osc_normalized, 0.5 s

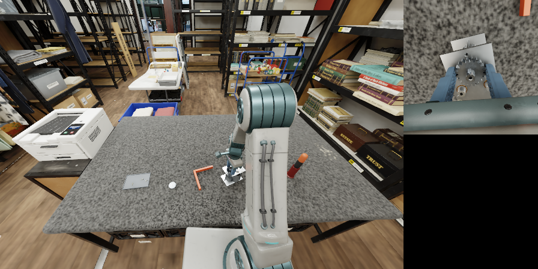R 462 1 111, 0 0 -100, 95 30 0, 43. Base. Camera 8 153 764, 75 2 -66, 3 -100 0

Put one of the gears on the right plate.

[-0.001, 0.000, -0.031, 0.000, 0.000, 0.000, 0.39, 0.000, 0.000, 0.000]
